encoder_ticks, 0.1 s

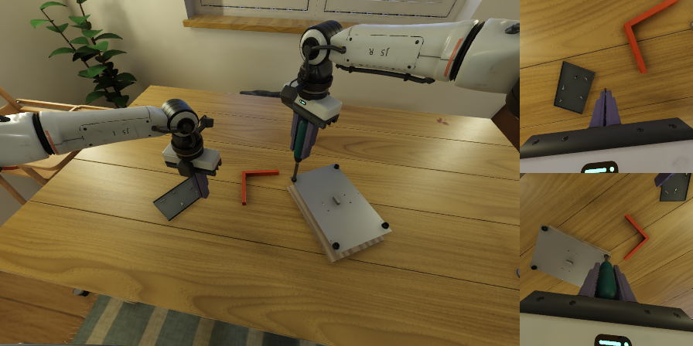R joints 101 13 -111 62 -72 79 -84, 573 -91 954, 1 1 -100, 77 64 1, 31. L joints 82 34 -100 85 -95 76 40, 505 181 836, -1 1 -100, -21 -98 -1, 2. Torso joints 386. Base. Camera 147 3 1351, 65 2 -76, 4 -100 0
3197,2195,790,2758,1230,2945,1092,31,2985,2431,911,3012,970,2914,2502,2,386,0,0,2048

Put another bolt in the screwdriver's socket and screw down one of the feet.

3190,2194,788,2755,1228,2942,1090,0,2984,2442,909,3061,939,2884,2447,0,386,0,0,2048
